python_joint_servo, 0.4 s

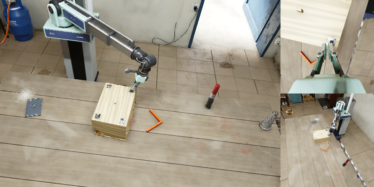R joints -55 90 171 171 -14 -102 133, 532 584 205, 7 -31 -95, -98 -18 -1, 6. Torso joints 695. Base. Camera 1567 637 1339, -66 -1 -75, -10 99 8
arm.servo_j([-0.951, 1.566, 0.171, 0.171, -0.241, -1.778, 2.314])
arm.gripper.move(0.006)
torso.move(0.695)
base.move(0.000, 0.000, 0.000)

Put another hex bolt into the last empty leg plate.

arm.servo_j([-0.959, 1.538, 0.174, 0.174, -0.237, -1.753, 2.328])
arm.gripper.move(0.005)
